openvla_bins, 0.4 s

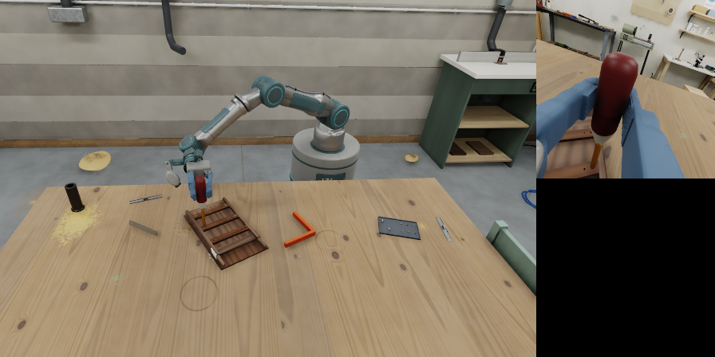R -238 54 1158, 21 68 -70, -98 10 -19, 32. Base. Camera 1654, 3 -82 -56

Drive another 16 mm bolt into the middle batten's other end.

127 128 128 128 128 128 64 128 128 128
